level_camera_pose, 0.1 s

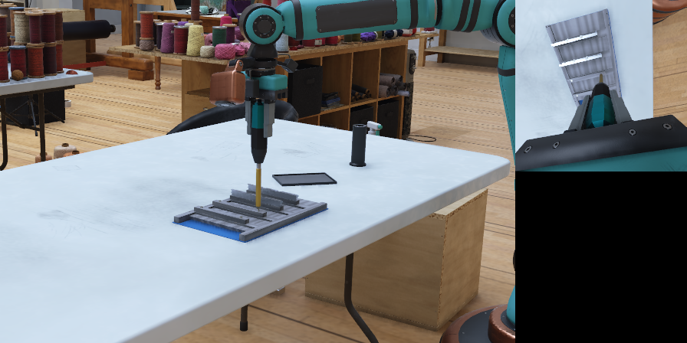R 13 366 1777, 1 100 0, 80 -1 -60, 34. Base. Camera 572, 1 25 97, 100 -2 0
R503591694501600500580499440034 B500500500

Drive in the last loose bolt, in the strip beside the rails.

R503592695501600500580499440023
